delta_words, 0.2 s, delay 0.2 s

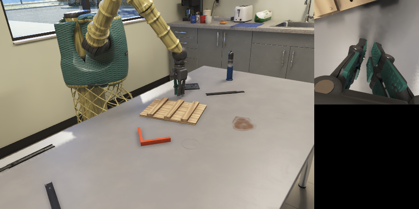R 101 578 1410, -3 100 -2, -56 0 83, 13. Base. Camera 1374, -3 42 91, 100 6 0

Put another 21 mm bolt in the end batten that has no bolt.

R left 2 down 10 away 1 cw 7 B500500500
